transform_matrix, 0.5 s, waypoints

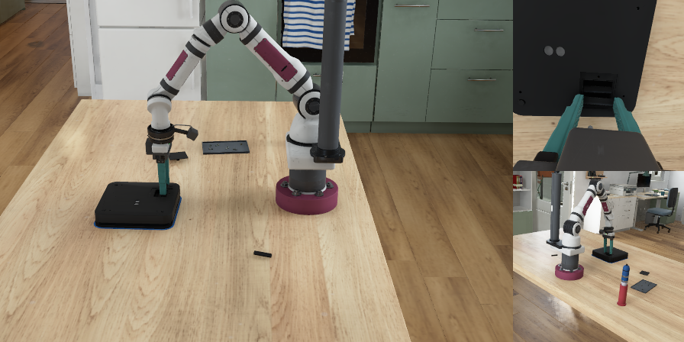R 384 35 61, 0 -10 -100, -4 -99 10, 43. Camera 144 1802 893, 0 -91 -41, -100 0 1
matrix: 0.999 -0.036 -0.004 0.384 -0.036 -0.995 -0.098 0.035 0.000 0.098 -0.995 0.061; gripper: 0.043

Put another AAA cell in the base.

matrix: 0.999 -0.036 -0.003 0.385 -0.036 -0.995 -0.097 0.036 0.000 0.097 -0.995 0.054; gripper: 0.033
